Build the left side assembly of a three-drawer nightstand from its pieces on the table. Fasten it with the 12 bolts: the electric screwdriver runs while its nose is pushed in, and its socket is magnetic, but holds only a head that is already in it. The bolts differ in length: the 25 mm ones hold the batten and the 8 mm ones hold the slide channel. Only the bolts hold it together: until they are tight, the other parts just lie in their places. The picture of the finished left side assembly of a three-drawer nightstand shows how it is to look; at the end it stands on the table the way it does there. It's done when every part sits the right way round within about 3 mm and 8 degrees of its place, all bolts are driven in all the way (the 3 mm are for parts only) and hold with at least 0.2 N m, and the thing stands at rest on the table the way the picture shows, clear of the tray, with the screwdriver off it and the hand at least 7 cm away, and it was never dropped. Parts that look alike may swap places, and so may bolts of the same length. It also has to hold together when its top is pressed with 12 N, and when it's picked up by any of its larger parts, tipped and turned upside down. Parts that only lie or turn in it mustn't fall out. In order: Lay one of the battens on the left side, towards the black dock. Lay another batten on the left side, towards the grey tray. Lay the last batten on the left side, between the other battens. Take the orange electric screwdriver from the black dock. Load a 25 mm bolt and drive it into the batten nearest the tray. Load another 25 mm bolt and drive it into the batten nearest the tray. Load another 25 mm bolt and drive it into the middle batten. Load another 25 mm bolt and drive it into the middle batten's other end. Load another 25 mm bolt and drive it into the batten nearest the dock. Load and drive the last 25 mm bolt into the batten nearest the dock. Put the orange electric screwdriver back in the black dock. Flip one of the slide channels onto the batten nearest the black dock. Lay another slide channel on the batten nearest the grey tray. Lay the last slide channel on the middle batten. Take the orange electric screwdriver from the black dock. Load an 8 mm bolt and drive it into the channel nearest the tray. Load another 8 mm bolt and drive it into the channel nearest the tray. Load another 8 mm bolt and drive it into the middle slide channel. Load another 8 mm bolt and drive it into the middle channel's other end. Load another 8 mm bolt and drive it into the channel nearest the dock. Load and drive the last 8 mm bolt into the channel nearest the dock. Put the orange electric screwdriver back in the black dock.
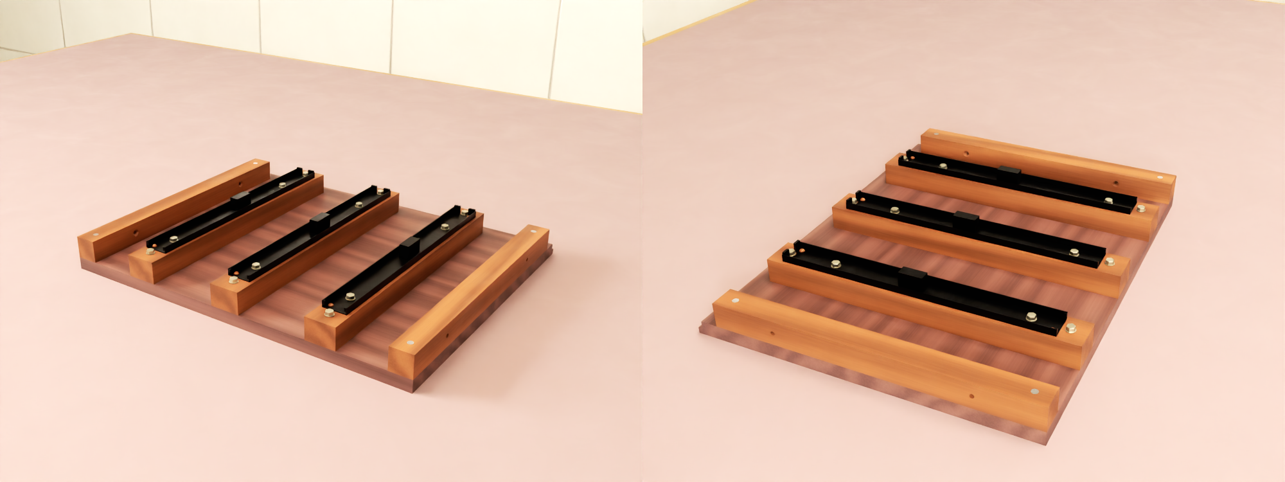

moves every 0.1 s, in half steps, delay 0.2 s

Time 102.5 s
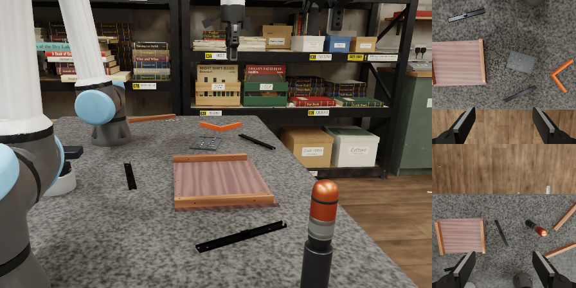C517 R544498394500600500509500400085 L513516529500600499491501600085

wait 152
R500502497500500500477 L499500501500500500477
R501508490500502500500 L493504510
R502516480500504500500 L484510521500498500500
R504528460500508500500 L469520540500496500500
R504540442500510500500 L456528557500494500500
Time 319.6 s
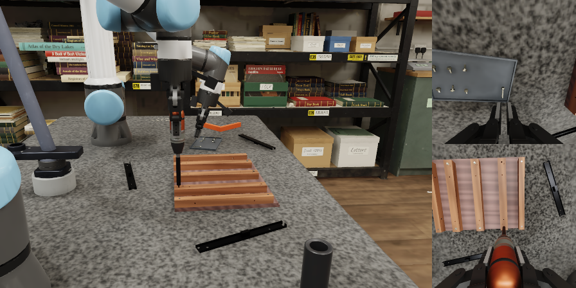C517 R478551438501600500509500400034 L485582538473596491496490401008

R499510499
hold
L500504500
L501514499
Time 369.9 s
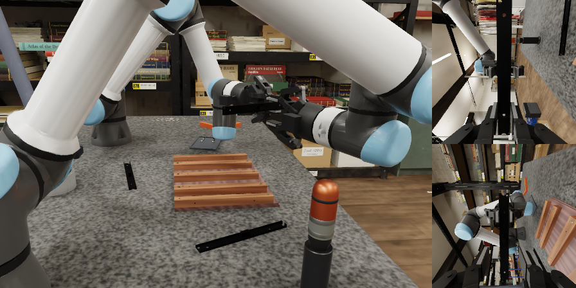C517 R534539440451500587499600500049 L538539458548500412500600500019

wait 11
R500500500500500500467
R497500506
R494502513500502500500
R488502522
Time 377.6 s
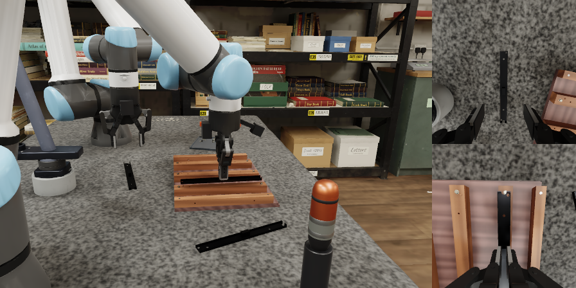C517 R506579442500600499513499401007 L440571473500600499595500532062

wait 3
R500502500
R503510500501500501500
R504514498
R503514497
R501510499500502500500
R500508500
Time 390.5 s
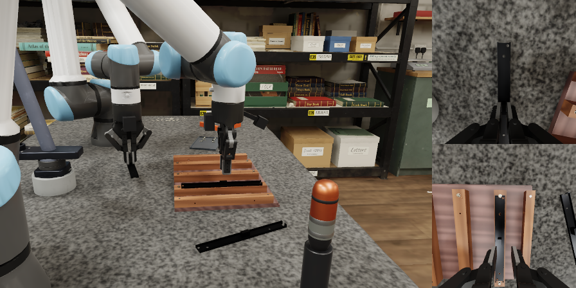C517 R507572438499600500515500401024 L442580472500600499593500536007

R518502397500476500538 L589458516501440501500
R519504396499476499500 L593472517500438500500
R518504397499478499500 L596484517501438499500
R517502407497480500500 L598494517501438499500
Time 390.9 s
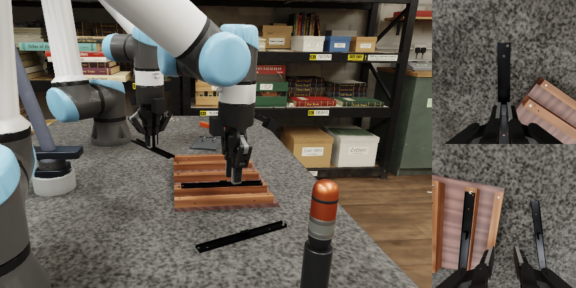C517 R511571417499600501531501405048 L459570475499600499571501570007

R513502426497482500500 L598498517501438499500
R510502447497488500500 L597500518501438499500
R506502467499492499500 L596502517501440499500
R504500484 L593508517500444500500
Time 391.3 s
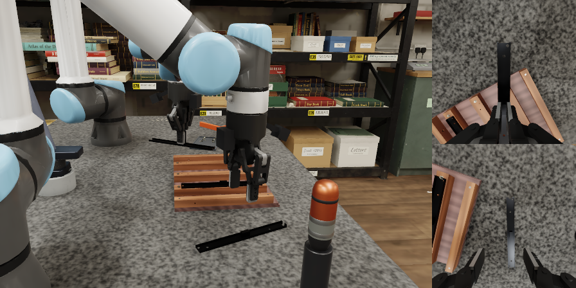C517 R515571399499600500544501410062 L480568479499600499532501595007

L586516516500446500500
L559532513500462497500
L524548506500484497500
L506544503
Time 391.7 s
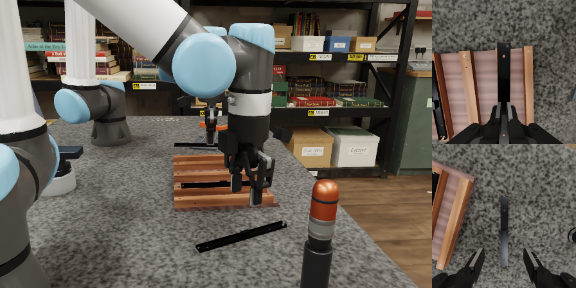C517 R515571396500600500547500412062 L499571483498600499491500600007

L500530500
L499514499
hold
L500500500
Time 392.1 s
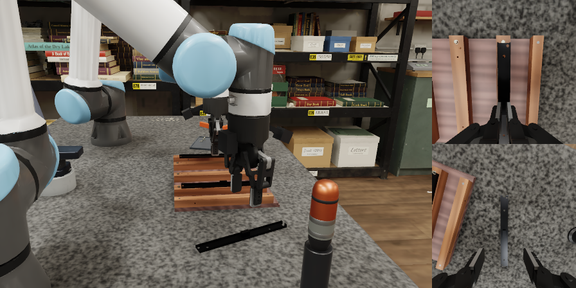C517 R515571396500600500546500411062 L500579484499600499487501599007

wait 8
L500502500
L500510497
L500516497
L501514499
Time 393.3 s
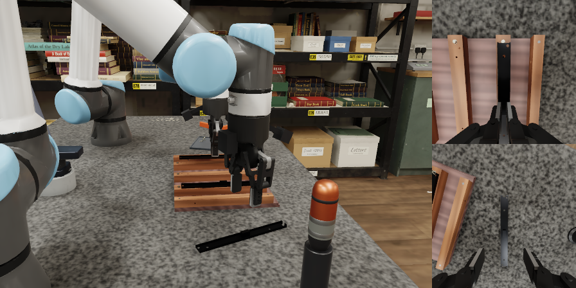C517 R515571396500600500546500411062 L500579484500600499487501599007

L500512500
L500510500
L500506500
hold
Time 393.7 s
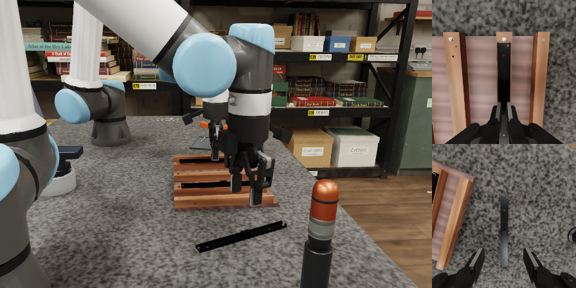C517 R515571396500600500546500411062 L501582483499600499487501599007

hold
L500504500501500501500
hold
hold
hold
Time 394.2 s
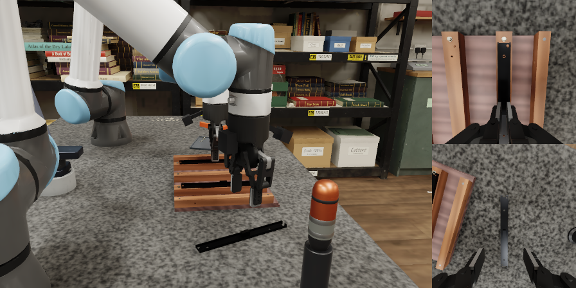C517 R515571396500600500546500411062 L501583483499600500487500599007

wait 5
L500504500500498500517
hold
L499504501500500500500
L500502500
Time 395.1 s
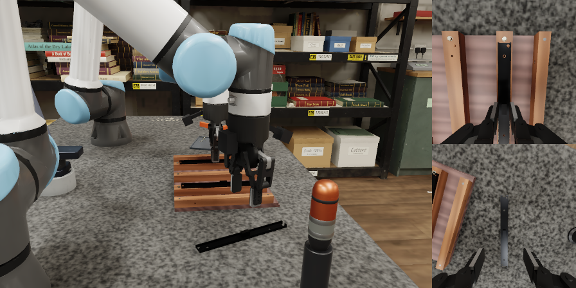C517 R515571396500600500546500411062 L501583483499600500487500599025

hold
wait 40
R500504500500500500460
R500512500500500500460
R503528500500500500460
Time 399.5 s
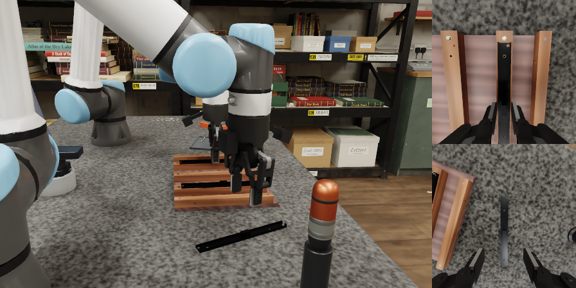C517 R515571396500600500546500411062 L501583483499600500487500599024

R504548501500500500479
R504562501
R501562501
R500552500
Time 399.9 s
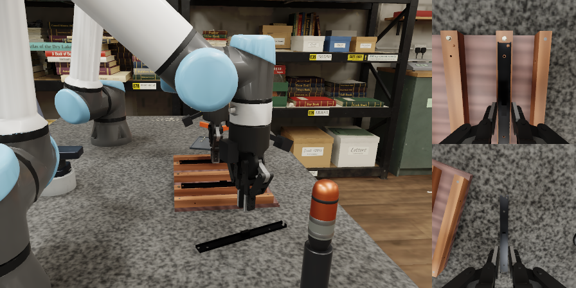C517 R516577396499600500546500411015 L501583483499600500487500599024

R500538500
R500522500
hold
R500502500500500500485
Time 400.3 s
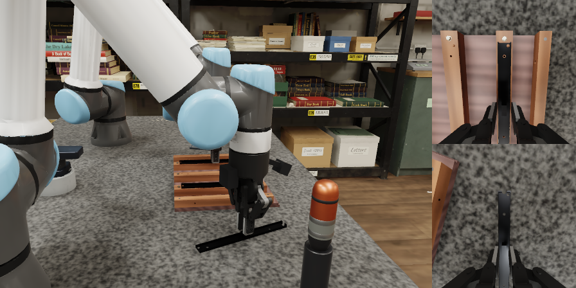C517 R516588396499600500546500411016 L501583483499600500487500599024

hold
hold
hold
hold
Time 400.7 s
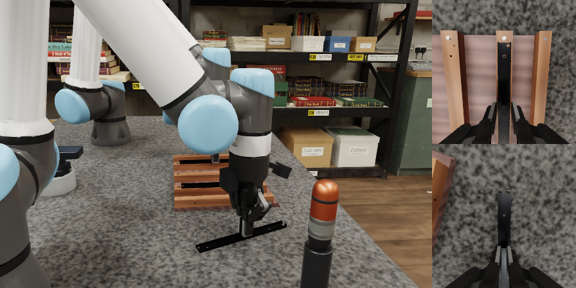C517 R516590396499600500546500411007 L501583483499600500487500599024

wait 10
R500494500 L500494500
R500482500 L500482500
R500462503 L499464504
R499440510500502500500 L499442510
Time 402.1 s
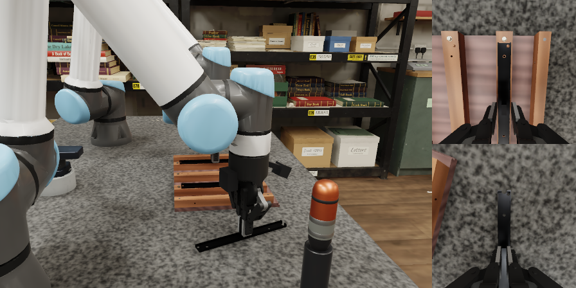C517 R516589396499600500546500411007 L501582483499600500487500599024

R494430530500506500500 L502444534500504497500
R487434559500510500500 L502466569500508494500
R485448581499512501500 L502490593498510493500
R483462593499514501500 L502500599500510492500
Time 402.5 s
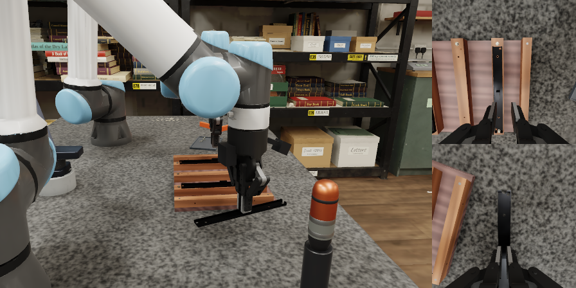C517 R515576401500600500544500410007 L501572488501600499489501599024

R481476599501516501500 L502504599501510493484
R481486604503516500500 L502504602501510493500
R481494604503514500500 L502504602501510490500
R481500604503514500500 L501504600501510490500
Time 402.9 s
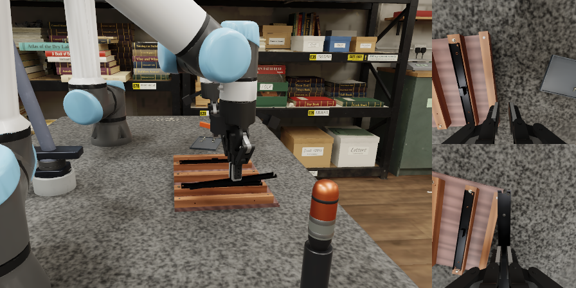C517 R511569421500600499533499406007 L501572510507600498497502600005

R482502606503516500500 L501506600502510491500
R482502606503516500500 L502508602502510491500
R481504601503514500500 L502512599502510491500
R481508599501514501500 L502518596502510491500
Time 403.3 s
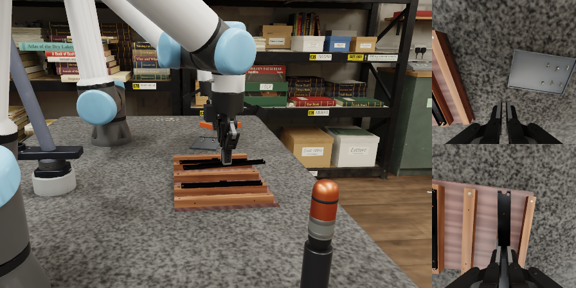C517 R507569443500600499522499403007 L501572531514599497505502600006

R487524577501512501500 L502526581502508491500
R494546546 L501536555501508493500
R497552519503502500500 L500538530503506494500
R499538504 L501530511
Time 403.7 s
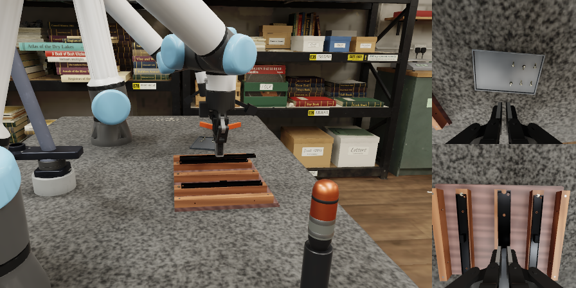C517 R503572461500600498513499401007 L501577550520598496512502599006

R500522500 L500518500501502499500
L500508500
L500502500
hold
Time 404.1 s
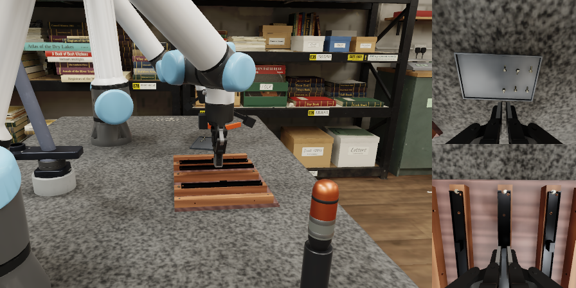C517 R503579463500600499513500401007 L501582552522597496515501599006

hold
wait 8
R503506500
R504514498
R503516497501502501500
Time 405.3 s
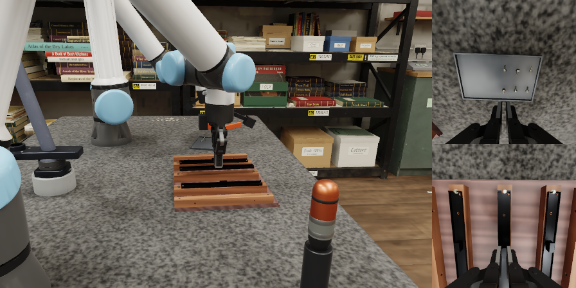C517 R503579463500600500513500401007 L501582552522597496514501599006

R501512499
R500508500501500499500
R500506500
R500506500
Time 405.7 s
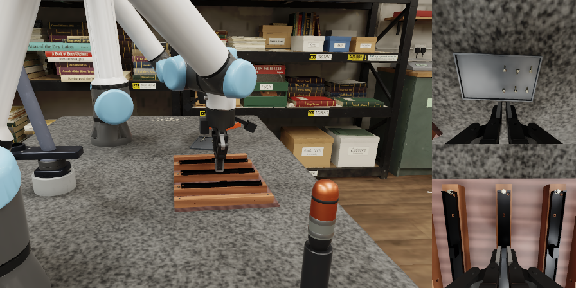C517 R503582462499600500512500401007 L501582552522597496514501599006

hold
hold
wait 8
R500504500500500500517
hold
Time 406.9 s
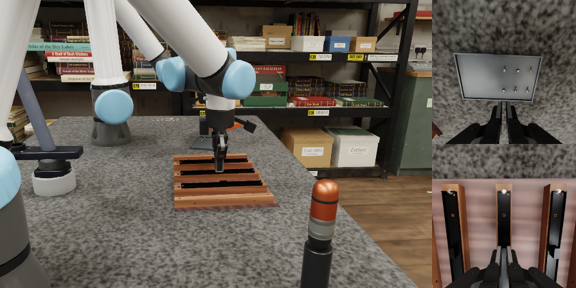C517 R503583462500600500512501401007 L501582552522597496514501599006

hold
hold
hold
hold
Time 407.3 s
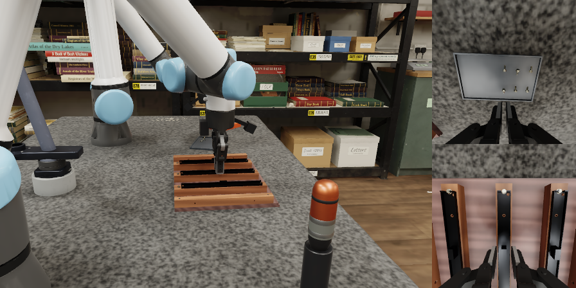C517 R503583462500600500512500401024 L501582552522597496514501599006

R500500500
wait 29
R500490500
R500474500
R501448499
R503428494
R506412481
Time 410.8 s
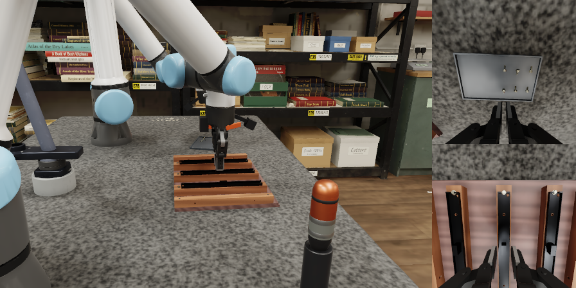C517 R503579462500600501512501401024 L501582552522597496514501599006

R508406470
R511404464
R514404461499502501538
R514404458
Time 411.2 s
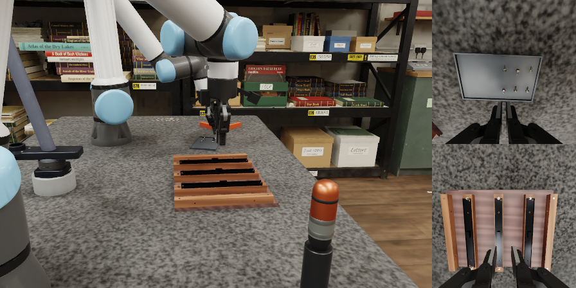C517 R505560458500600501512501401024 L501582552522597496514501599006

R513406455
R514416446
R521430430497500500500
R527454414
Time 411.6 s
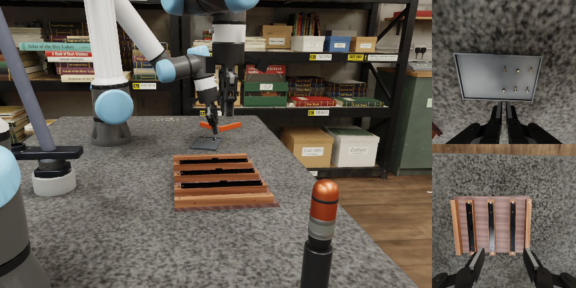C517 R508540448500600501512501401062 L501582552522597496514501599006

R528478404
R529492400499502501500
R531494398
R531496398
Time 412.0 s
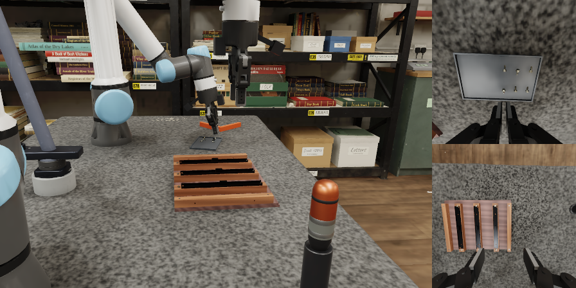C517 R513531430500600501511501401062 L501582552522597496514501599006

R529498400497500500500
R531496398
R531496398497502500500
R531496398
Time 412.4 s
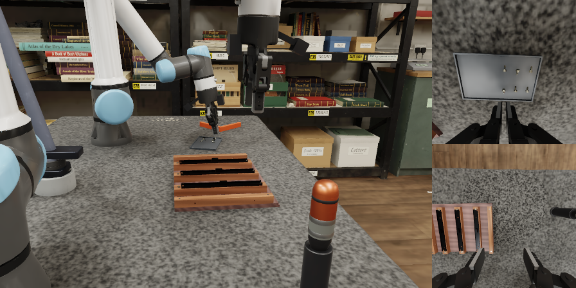C517 R519530411500600501511501401062 L501582552522597496514501599006

R531498401
R531498401
R532498399
R532498399
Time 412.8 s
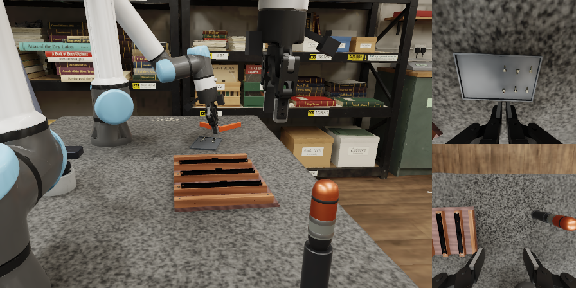C517 R526529386499600501510501400062 L501582552522597496514501599006

R529498400497502500500
R529498400
R528500401
R522514423
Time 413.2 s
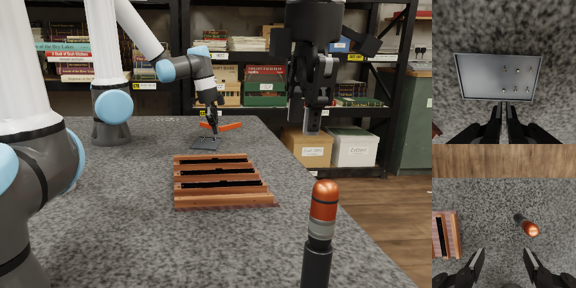C517 R533529365499600500509501400062 L501582552522597496514501599006

R515528451
R507532477
R502526491
R501516499
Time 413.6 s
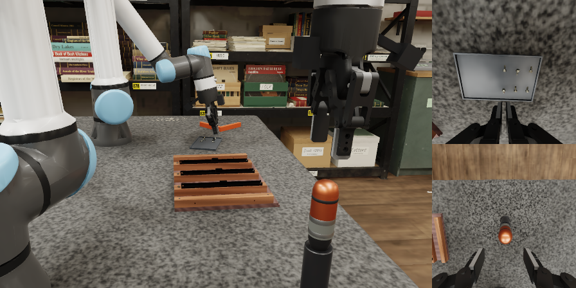C517 R537532351499600500509500400062 L501582552522597496514501599006

hold
hold
hold
hold
hold
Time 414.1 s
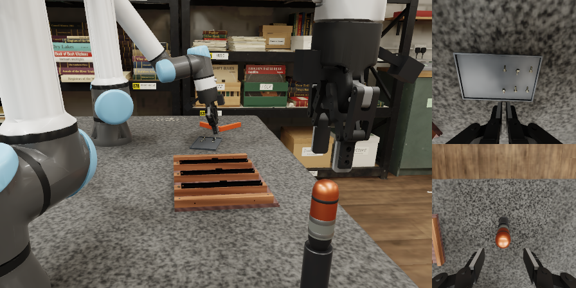C517 R537535350499600500509500400062 L501582552522597496514501599006

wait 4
R499508501
R499518501
R500534503
R500550503
R500560500
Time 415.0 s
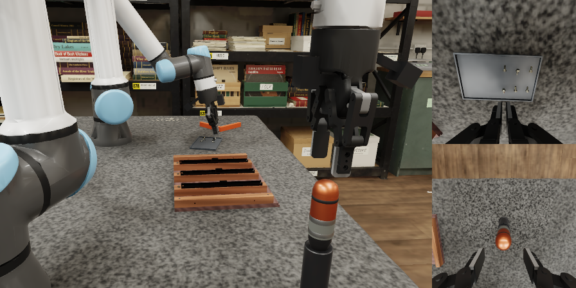C517 R537537350499600500509500400062 L501582552522597496514501599006

R500562500
R500556500
R500546500
R500532500
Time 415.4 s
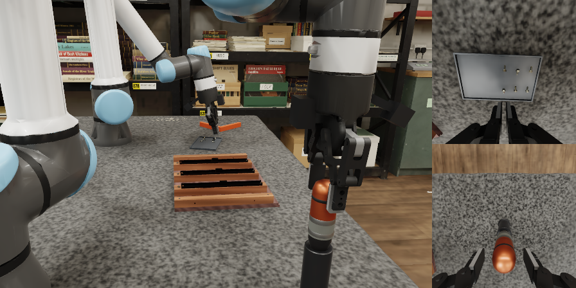C517 R537551351499600500509500400062 L501582552522597496514501599006

R500518500
R500508500
R500502500500500500460
R500500500500500500460
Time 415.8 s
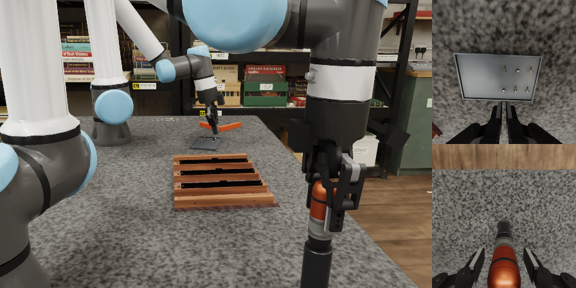C517 R537557351499600500509500400062 L501582552522597496514501599006

R500500500500500500460
R499500501500500500465
hold
hold
